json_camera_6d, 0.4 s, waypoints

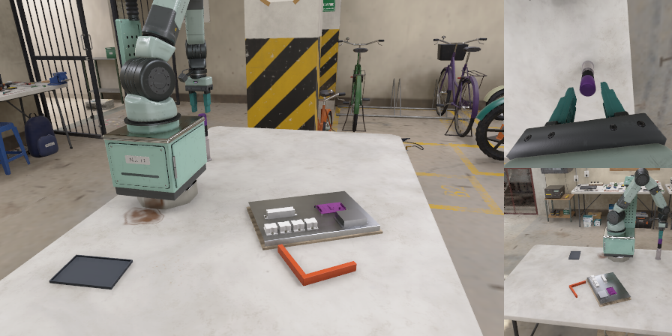R -200 -232 1379, 3 93 37, -94 -10 33, 47. Camera 1271, -2 -93 -37
{"arm": {"position": [-0.200, -0.232, 1.379], "rotation": [-0.348, 0.358, -0.866, -0.937, -0.104, 0.334], "gripper": 0.047}}

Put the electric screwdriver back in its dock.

{"arm": {"position": [-0.200, -0.256, 1.369], "rotation": [-0.348, 0.356, -0.867, -0.937, -0.105, 0.333], "gripper": 0.047}}
